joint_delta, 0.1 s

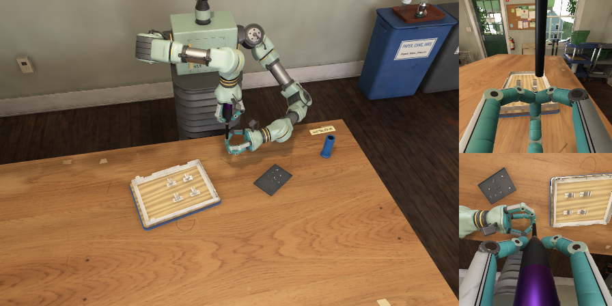R joints 120 6 -103 77 -95 109 -37, 500 13 308, -1 -2 -100, -36 -93 2, 24, tips 0 -21 144, 17 10 144, -17 10 144. L joints 38 35 -45 99 -73 50 -139, 506 9 154, 14 -99 -7, -85 -16 50, 0, tips 0 8 131, 7 -4 131, -6 -4 131. Torso joints 298. Base. Camera 1464 -190 1165, -67 15 -73, 20 98 2

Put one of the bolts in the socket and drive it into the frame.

R491502500509496491516485t502523487i468479472m527487482 Lt500498499i497501498m503502499 B500500500
